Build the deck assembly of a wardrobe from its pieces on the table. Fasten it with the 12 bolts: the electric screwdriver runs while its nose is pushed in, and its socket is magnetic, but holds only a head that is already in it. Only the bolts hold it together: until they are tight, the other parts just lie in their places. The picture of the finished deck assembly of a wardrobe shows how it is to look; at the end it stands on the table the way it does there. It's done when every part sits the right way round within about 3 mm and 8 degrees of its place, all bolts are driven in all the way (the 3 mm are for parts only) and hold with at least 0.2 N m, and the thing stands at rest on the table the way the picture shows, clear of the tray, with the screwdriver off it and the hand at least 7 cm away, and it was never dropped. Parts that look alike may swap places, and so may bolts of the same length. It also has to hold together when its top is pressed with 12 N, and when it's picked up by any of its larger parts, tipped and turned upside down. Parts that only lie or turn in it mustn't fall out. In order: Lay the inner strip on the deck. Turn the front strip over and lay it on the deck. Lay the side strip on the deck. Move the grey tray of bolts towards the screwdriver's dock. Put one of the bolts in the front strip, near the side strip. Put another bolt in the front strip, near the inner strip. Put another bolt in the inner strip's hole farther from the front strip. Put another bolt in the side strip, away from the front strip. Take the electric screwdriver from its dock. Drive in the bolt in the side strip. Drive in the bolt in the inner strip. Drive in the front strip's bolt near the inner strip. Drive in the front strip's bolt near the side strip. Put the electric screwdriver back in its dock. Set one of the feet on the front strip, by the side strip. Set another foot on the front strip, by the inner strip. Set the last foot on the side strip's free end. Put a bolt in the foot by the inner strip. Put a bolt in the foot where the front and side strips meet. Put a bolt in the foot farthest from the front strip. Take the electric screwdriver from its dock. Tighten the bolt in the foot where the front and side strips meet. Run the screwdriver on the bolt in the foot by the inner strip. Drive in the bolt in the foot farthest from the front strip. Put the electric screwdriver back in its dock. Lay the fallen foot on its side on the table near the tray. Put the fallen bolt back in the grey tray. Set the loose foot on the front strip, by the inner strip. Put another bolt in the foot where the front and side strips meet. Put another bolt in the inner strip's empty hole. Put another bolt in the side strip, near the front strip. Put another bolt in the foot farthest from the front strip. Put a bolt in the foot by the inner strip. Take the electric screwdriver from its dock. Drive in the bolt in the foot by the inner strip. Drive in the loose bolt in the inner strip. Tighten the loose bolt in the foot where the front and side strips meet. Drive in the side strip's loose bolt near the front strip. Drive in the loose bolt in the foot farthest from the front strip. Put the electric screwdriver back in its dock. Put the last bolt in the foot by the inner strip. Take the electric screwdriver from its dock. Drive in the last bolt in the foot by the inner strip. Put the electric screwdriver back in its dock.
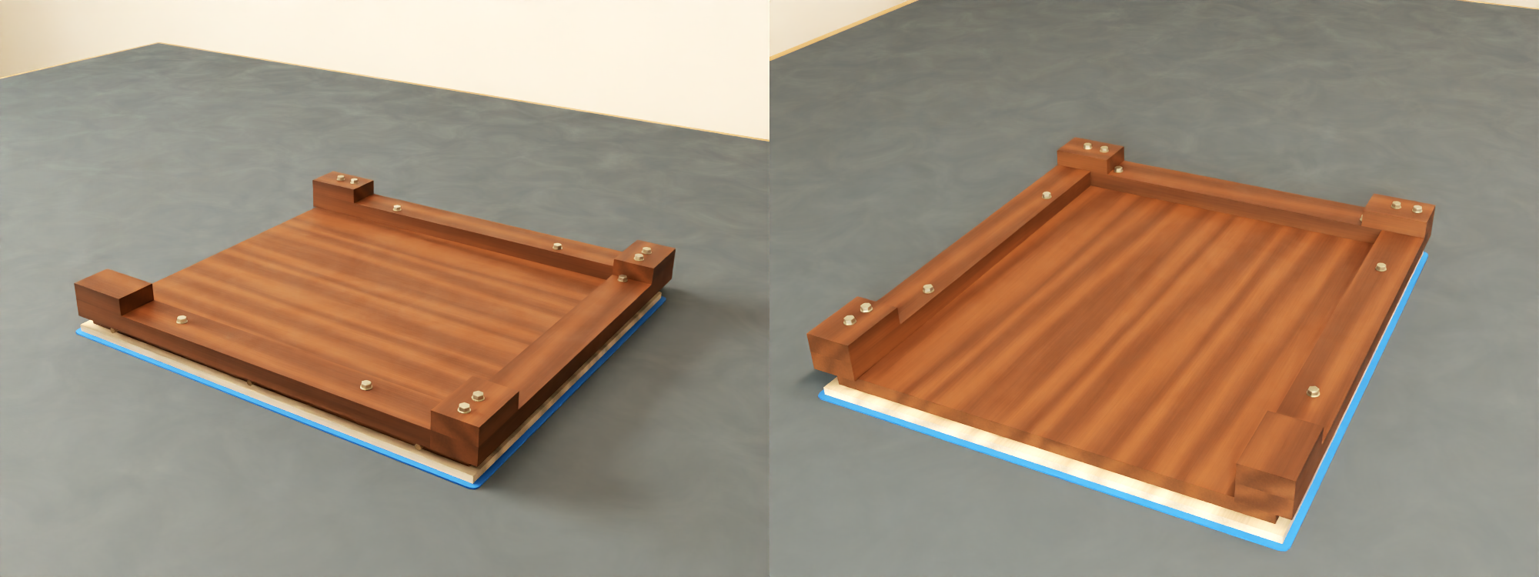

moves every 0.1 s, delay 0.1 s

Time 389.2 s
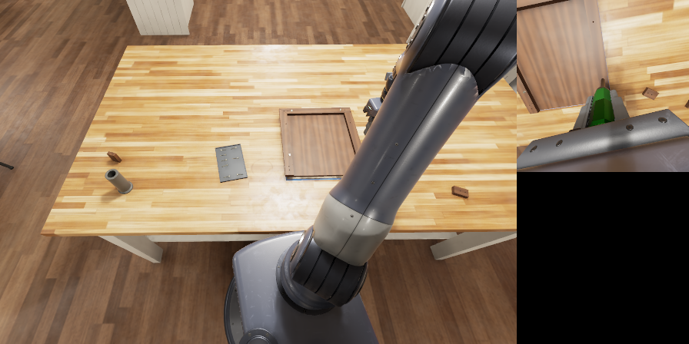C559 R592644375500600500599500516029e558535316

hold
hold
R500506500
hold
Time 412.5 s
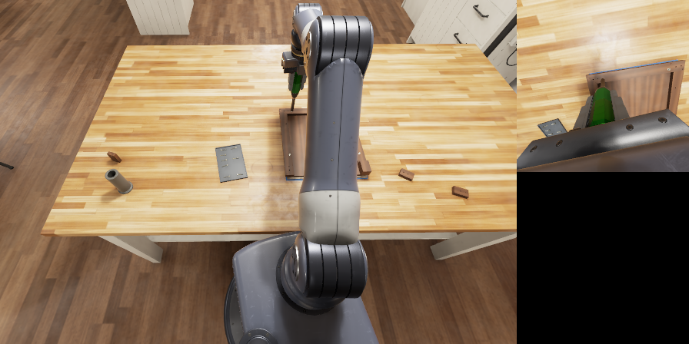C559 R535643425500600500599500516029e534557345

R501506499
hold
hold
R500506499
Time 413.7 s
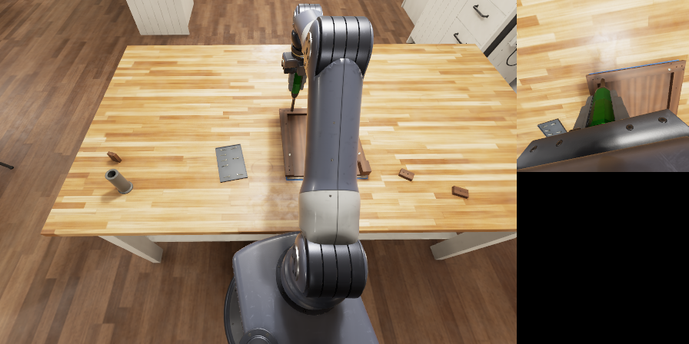C559 R535643425500600500599500516029e534557345

hold
R500507499
hold
hold
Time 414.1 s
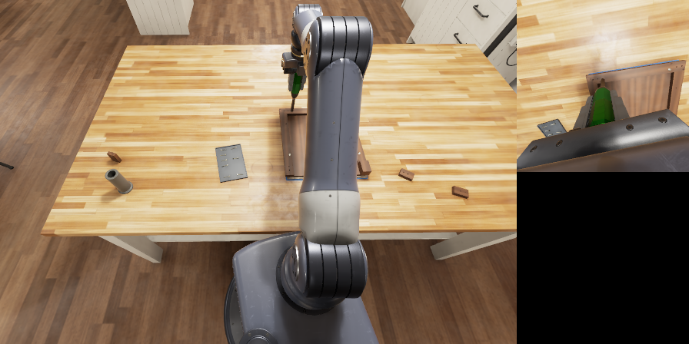C559 R535643425500600500599500516029e534557345

hold
hold
hold
hold
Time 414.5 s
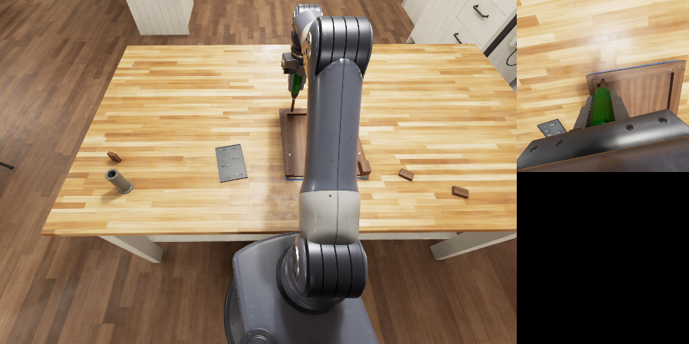C559 R535643425500600500599500516029e534557345

hold
R501507499
hold
hold
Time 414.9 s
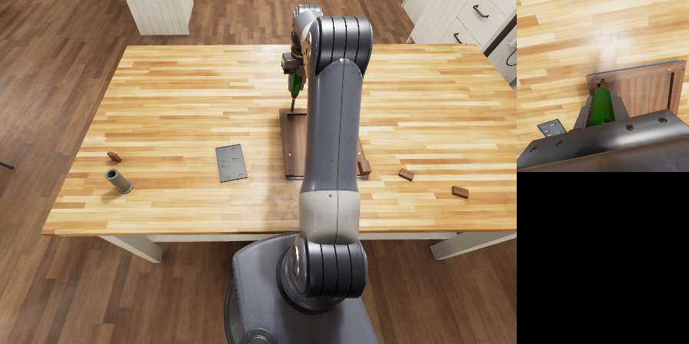C559 R535644425500600500599500516029e534557345

hold
hold
hold
hold
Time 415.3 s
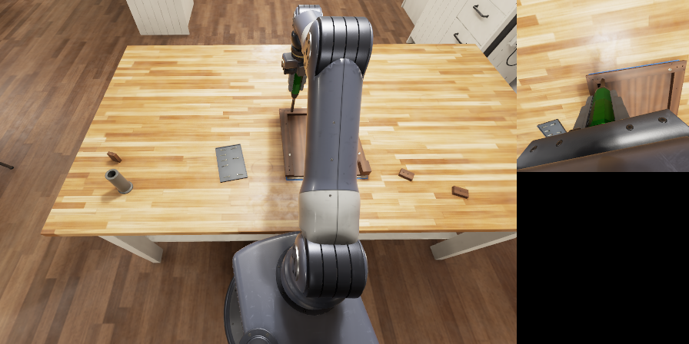C559 R535644425500600500599500516029e534557345

hold
R500507499
hold
hold
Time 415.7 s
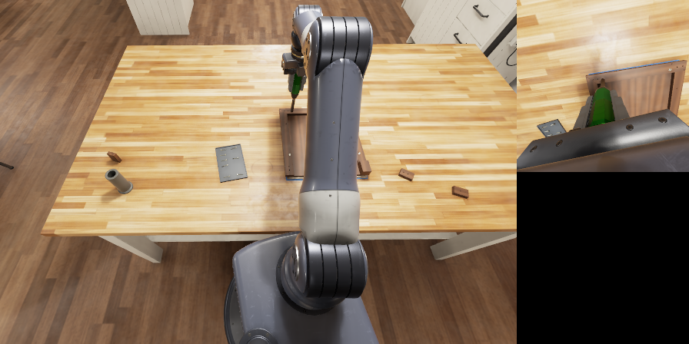C559 R535644425500600500599500516029e534557345

hold
hold
hold
hold
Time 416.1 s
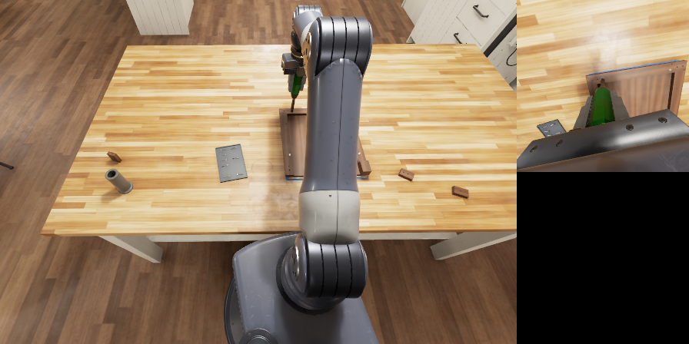C559 R535644425500600500599500516029e534557345

hold
hold
R501507499
hold
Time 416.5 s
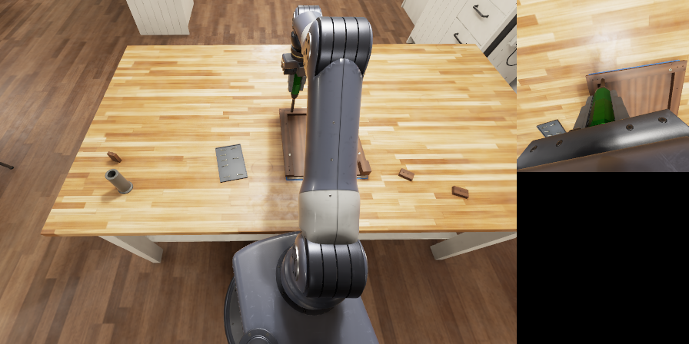C559 R535644425500600500599500516029e534557345

hold
hold
hold
hold
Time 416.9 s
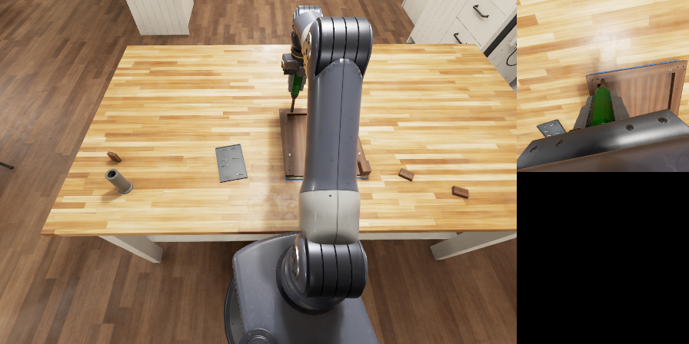C559 R535644425500600500599500517029e534558346

hold
hold
hold
hold
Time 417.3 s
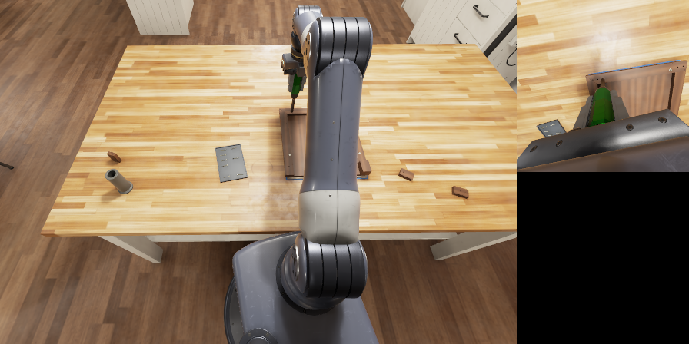C559 R535644425500600500599500517029e534557346

hold
hold
hold
hold
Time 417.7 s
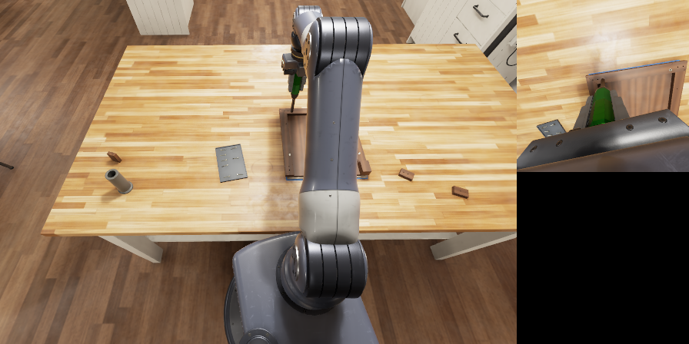C559 R535644425500600500599500516029e534557346

hold
hold
hold
hold
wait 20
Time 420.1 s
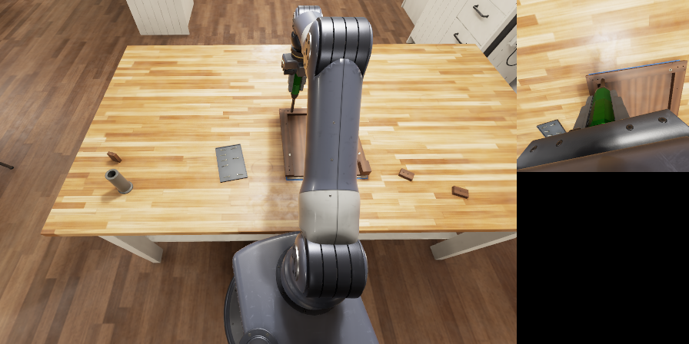C559 R535644425500600500599500516029e534557346

hold
hold
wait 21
R500505499
R500503499
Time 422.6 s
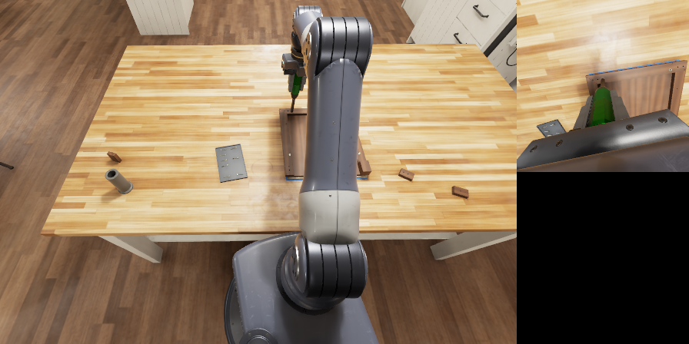C559 R535644425500600500599500516029e534557346

R500500499
R500495499
R497492497
R490488493
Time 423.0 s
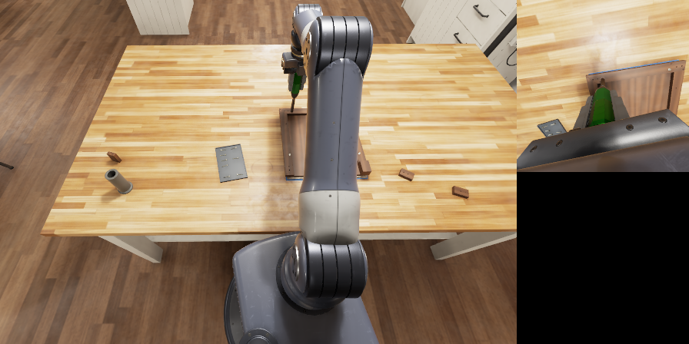C559 R535643425500600500599500516029e534557345

R479484488
R469488482
R462493479
R458494476
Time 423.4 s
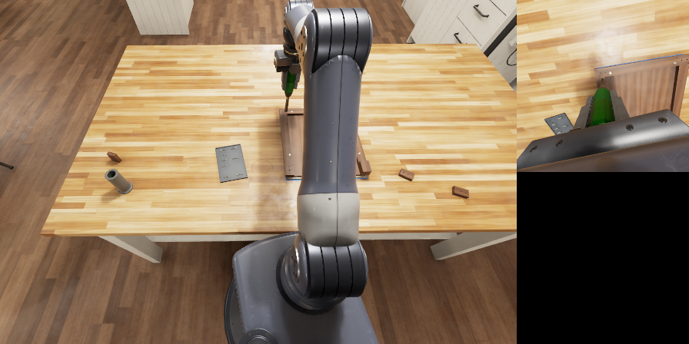C559 R527639420500600500599500516029e530552341

R456494474
R454493473
R454492473
R453491473
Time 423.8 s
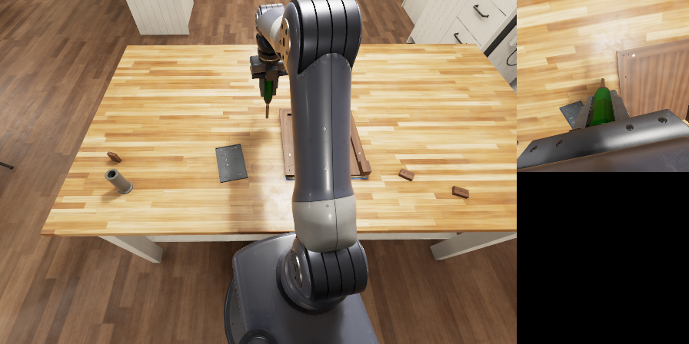C559 R508637410500600500599500516029e522545333

R454490475
R456491475
R456492473
R457493473
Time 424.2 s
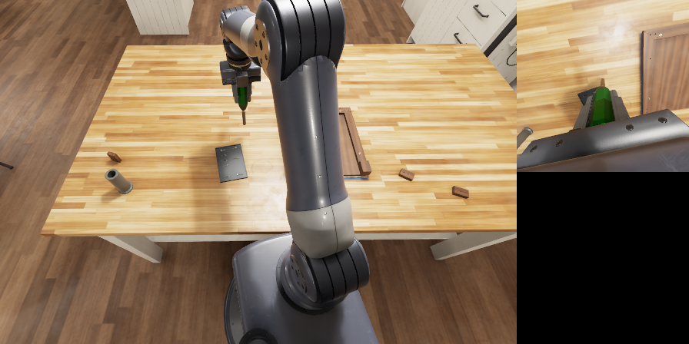C559 R487633398500600500599500516029e514540326

R457492472
R458492472
R458492472
R457492474
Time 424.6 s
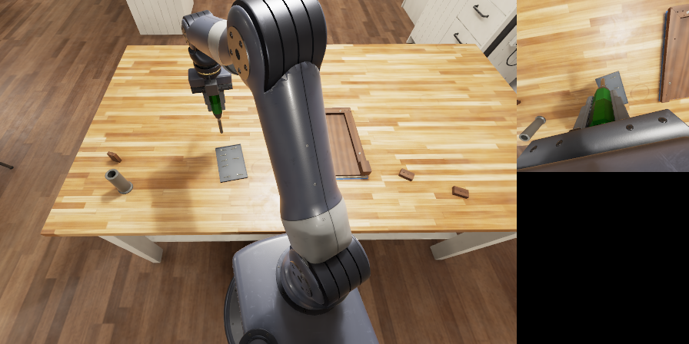C559 R468631386500600500599500516029e507538319

R454492474
R453492474
R454493473
R455493473500500501500
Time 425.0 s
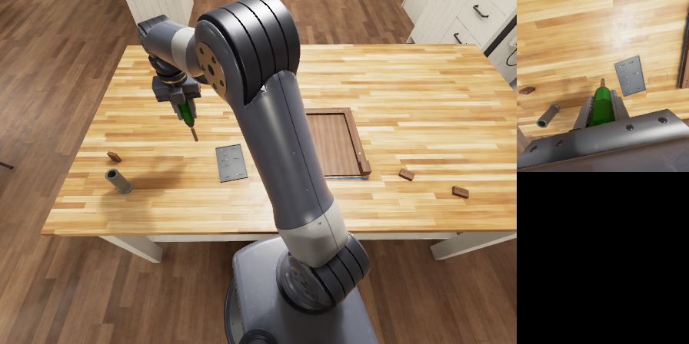C559 R448628375501600500599499516029e498539314

R456494473
R456494474
R456495475
R457495477
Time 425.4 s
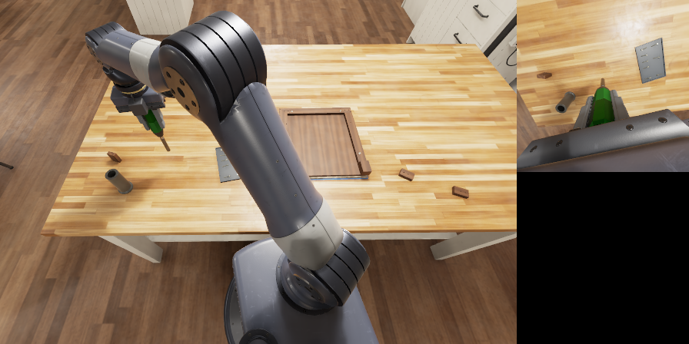C559 R428626363501600500599500516029e489542311

R456495476
R455494475
R456493475
R460493476
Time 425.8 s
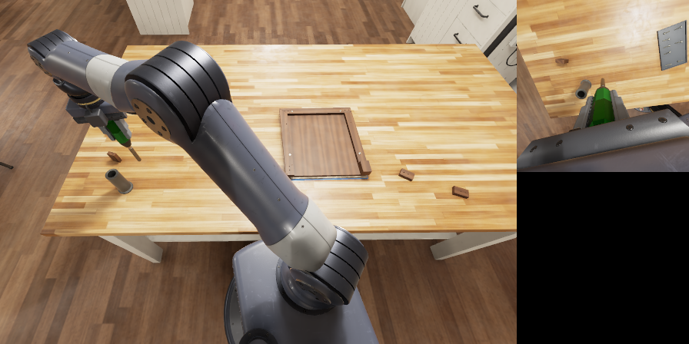C559 R408624353501600500599500516029e478549308

R465493478
R475494484
R486495491
R495497496
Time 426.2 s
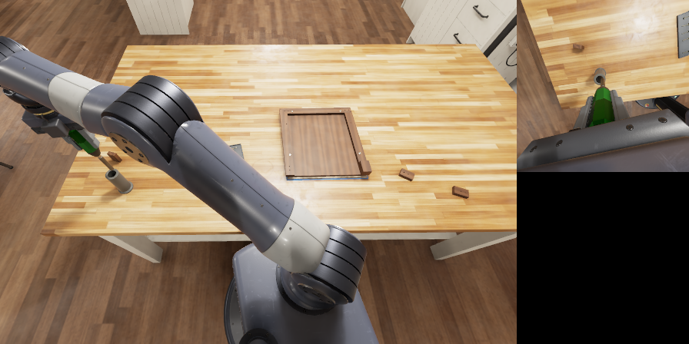C559 R393622344501600500599499517029e468558306

hold
hold
hold
hold
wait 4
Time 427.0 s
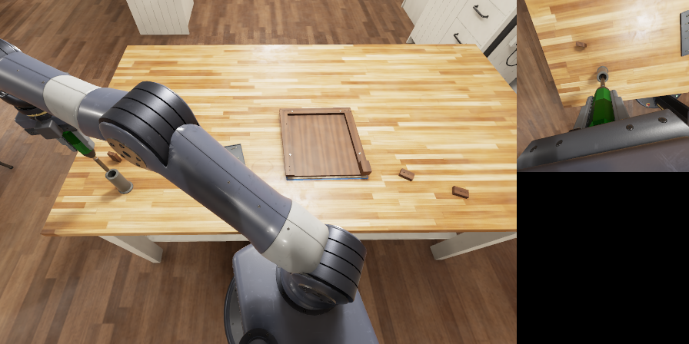C559 R391621343500600499599500517029e467560305

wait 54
R501499499
R501502499
R501508499
R501514499
R501520500
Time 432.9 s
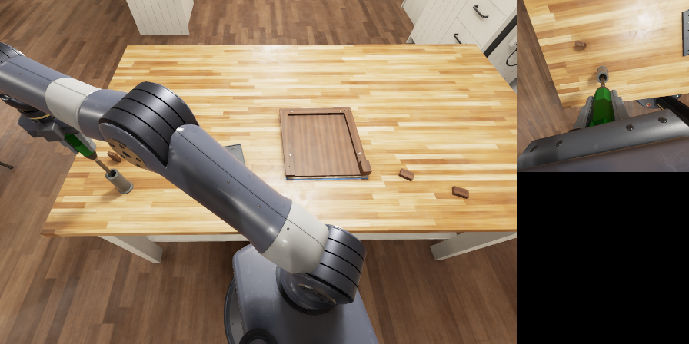C559 R391624343500600499599500517029e467560305

R501523501500501501500
R501526501
R501528500
R502528499
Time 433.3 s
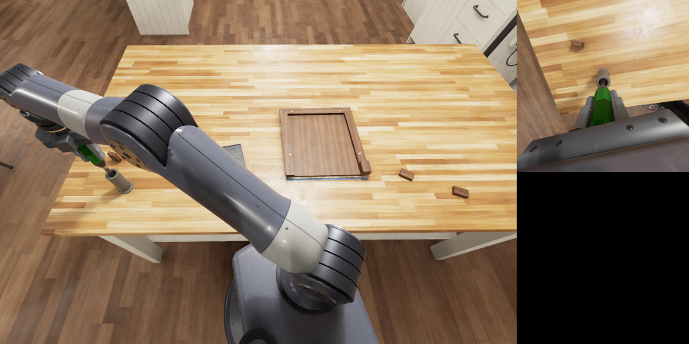C559 R391638343500600499599500516029e465562306

R503523499
R503518499
R501512499
R500507499
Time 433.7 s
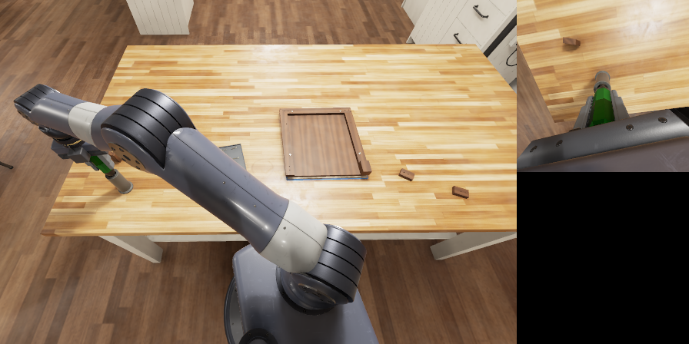C559 R392646343500600499599500516029e465564307

R501503499
hold
R502499499
hold
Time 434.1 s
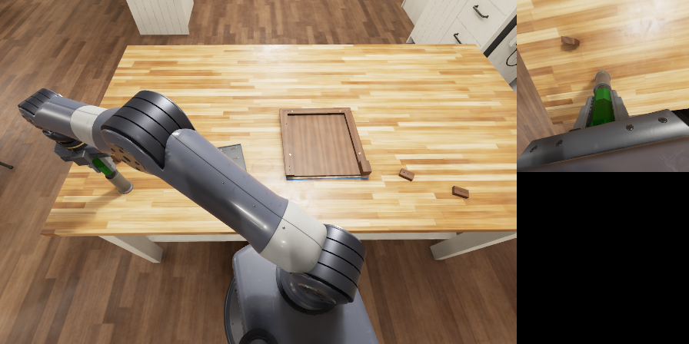C559 R391648343500600499599501516029e464564307

hold
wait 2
R501499499500500500520
hold
hold
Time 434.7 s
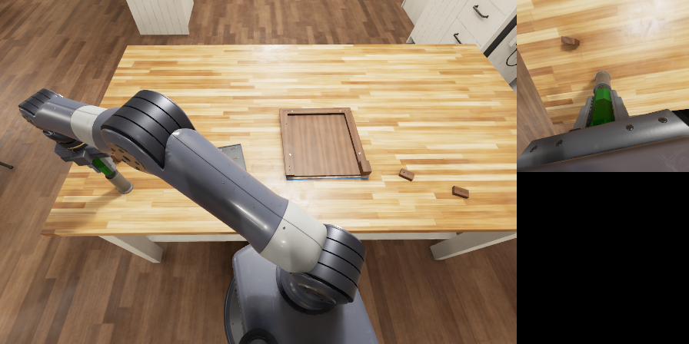C559 R391648343499600500599501516034e464564307

hold
hold
hold
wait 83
R501495500
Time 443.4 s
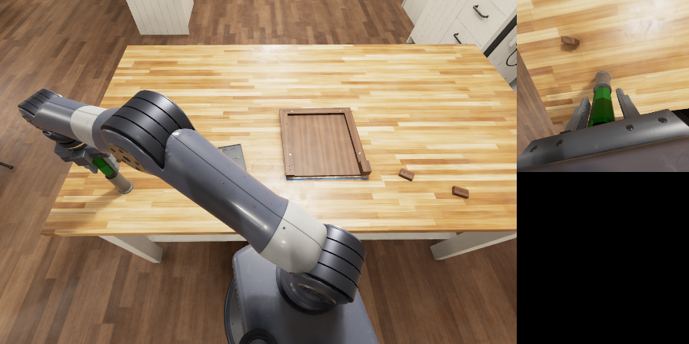C559 R391648343500600500599501516049e464564307

R500490500
R500483500
R500477499
R500471500
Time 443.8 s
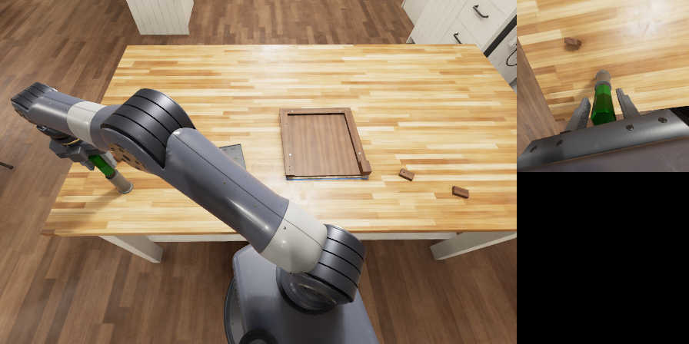C559 R391643343499600500599501516049e465564307

R501467500
R501467500
R501471500
R501479500
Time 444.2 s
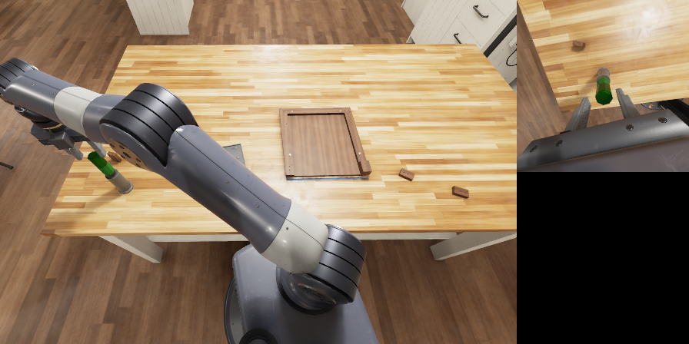C559 R391629343499600500599501516049e466561306

R501487499
R501494499
hold
hold
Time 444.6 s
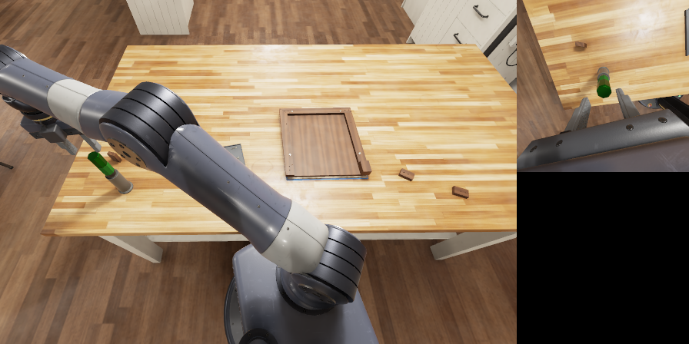C559 R391625343500600499599501516049e467560306

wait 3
B501503500
B503513500
B507528500
R499500499 B510540500
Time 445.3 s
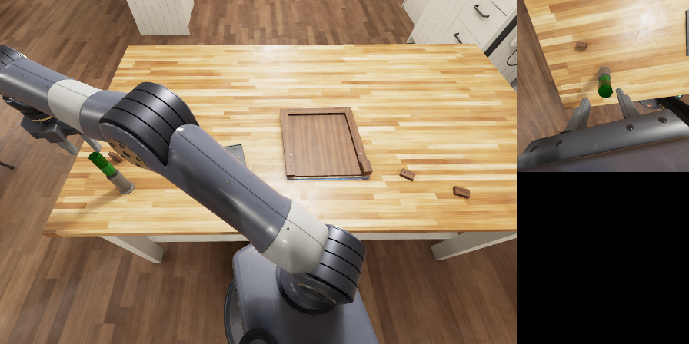C559 R390625343499600499599501516049e465560306

B510544501
B509540501
B507529500
B503512500
